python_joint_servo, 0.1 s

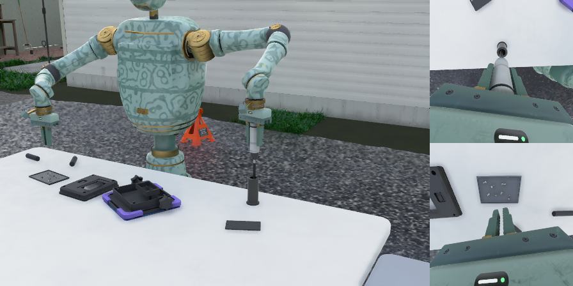R joints 51 49 -63 101 96 -106 75, 434 -272 151, -1 0 -100, 8 -100 0, 9. L joints 54 106 -77 105 115 -74 5, 260 583 235, 0 0 -100, -26 -97 0, 34. Torso joints 408. Base. Camera 1780 1328 742, -82 -49 -29, -51 86 -1
right.servo_j([0.889, 0.860, -1.104, 1.767, 1.683, -1.858, 1.314])
right.gripper.move(0.009)
left.servo_j([0.949, 1.857, -1.340, 1.835, 2.001, -1.297, 0.085])
left.gripper.move(0.034)
torso.move(0.408)
base.move(0.000, 0.000, 0.000)

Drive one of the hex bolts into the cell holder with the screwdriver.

right.servo_j([0.908, 0.770, -1.100, 1.596, 1.634, -1.817, 1.398])
right.gripper.move(0.003)
left.servo_j([0.952, 1.907, -1.225, 1.882, 2.094, -1.434, 0.146])
left.gripper.move(0.000)
